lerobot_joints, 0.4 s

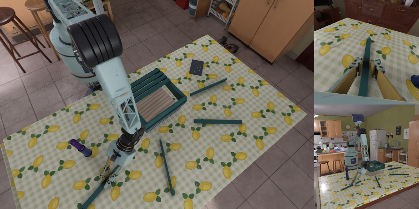R joints 2 67 105 -103 48 -9, 825 -276 29, 22 -73 -64, -96 -29 0, 26. Torso joints 232. Base. Camera 1074 -116 1050, -40 29 -87, 58 82 0
{"j1.pos": 2.3, "j2.pos": 67.4, "j3.pos": 105.4, "j4.pos": -103.2, "j5.pos": 47.9, "j6.pos": -9.0, "grip.pos": 15, "t1.pos": 231.6, "forward.pos": 0.0, "left.pos": 0.0, "turn_left.pos": 0.0}

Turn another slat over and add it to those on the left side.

{"j1.pos": 2.3, "j2.pos": 67.1, "j3.pos": 105.6, "j4.pos": -103.1, "j5.pos": 47.8, "j6.pos": -9.1, "grip.pos": 0, "t1.pos": 231.5, "forward.pos": 0.0, "left.pos": 0.0, "turn_left.pos": 0.0}
